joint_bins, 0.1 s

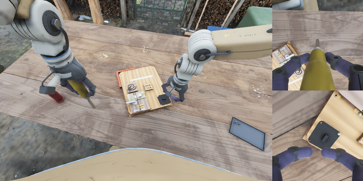R joints 94 22 -111 99 -66 -3 120, 389 -175 76, 4 5 -100, 69 72 6, 13, tips 0 -16 130, 0 13 130. L joints 129 24 -110 126 -68 26 90, 303 184 253, -2 2 -100, 19 98 2, 22, tips 0 19 145, 0 -19 146. Torso joints 498. Base. Head 0 57. Camera 92 0 593, 54 0 -84, 0 -100 0

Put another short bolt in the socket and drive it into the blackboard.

128 128 128 128 128 128 128 0 128 129 128 128 127 127 128 128 128 128 128 128 128 14 128 128 128 128 128 128 128 128 128 128 128 128
